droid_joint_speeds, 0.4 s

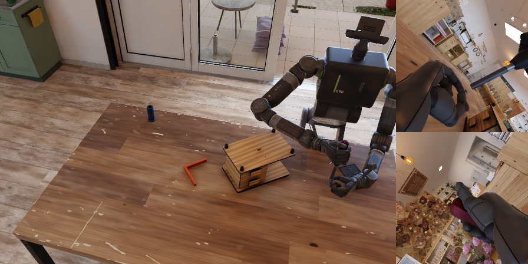R joints 56 39 -63 101 91 14 65, 549 -10 1123, 6 95 30, 98 -11 14, 0, tips 65 97 78, 21 38 84, 5 31 73, -11 30 68, -28 42 75. L joints 25 1 -20 74 108 -33 -2, 556 -64 915, 0 -99 15, -100 -1 -4, 0, tips 18 -41 105, 19 -54 107, 6 -45 63, -10 -43 56, -22 -42 51. Torso joints 281. Base. Camera 1574 -375 2065, -70 -20 -69, -27 96 -1

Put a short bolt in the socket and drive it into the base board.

[0.00, 0.00, 0.00, 0.00, 0.01, 0.00, -0.01, 1.00, 0.000, 0.000, 0.000, 0.000, 0.000, 0.000, 0.000, 0.000, 0.000, 0.000, 0.000, 0.000, 0.000, 0.000, 0.000, 0.00, 0.01, 0.00, 0.01, 0.00, 0.00, 0.01, 1.00, -0.003, 0.001, 0.000, 0.000, 0.000, 0.000, 0.000, 0.000, 0.000, 0.000, 0.000, 0.000, 0.000, 0.000, 0.000, 0.000, 0.000, 0.000, 0.000]
